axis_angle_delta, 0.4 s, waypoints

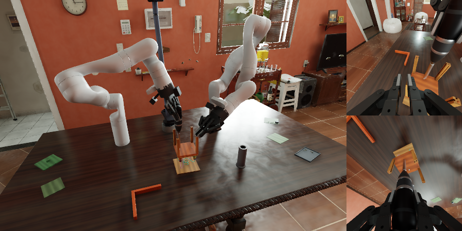R 398 -45 301, 19 32 -93, -86 50 0, 36. L 459 44 221, 23 -84 -49, -96 -26 0, 12. Camera 1140 -254 665, -87 22 -43, 27 96 -5

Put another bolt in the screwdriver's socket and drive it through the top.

right position: 0.0 -0.1 -1.0; rotation: 0.12 0.99 0.00 0.3; gripper: 0.0
left position: 0.0 0.1 -0.6; rotation: 0.94 0.35 0.07 0.7
